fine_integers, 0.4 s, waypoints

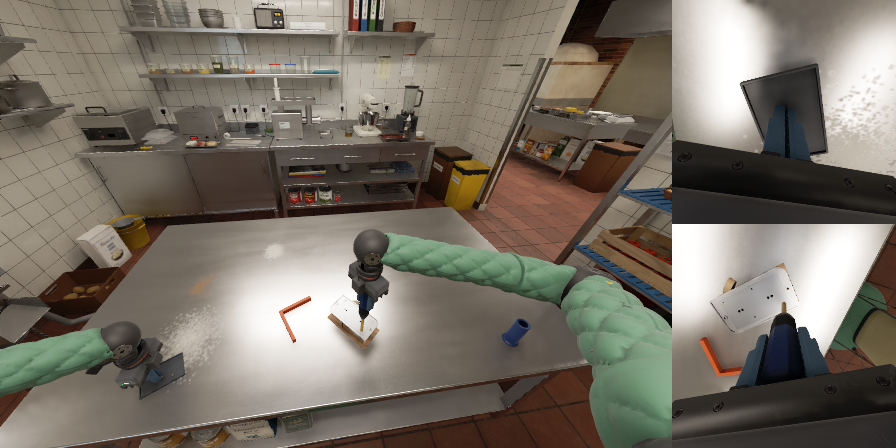R 538 -146 974, 0 0 -100, -87 -49 0, 32. L 498 488 775, 0 0 -100, 100 0 0, 2. Camera 147 -8 1538, 81 -11 -58, -13 -99 0
53826,-14614,97408,27050,-15883,-17,3215,49761,48800,77502,-22203,-22198,-28,161

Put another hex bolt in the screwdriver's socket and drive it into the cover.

53820,-14608,96899,27062,-15894,-29,2239,49775,48797,77462,-22198,-22200,-59,22
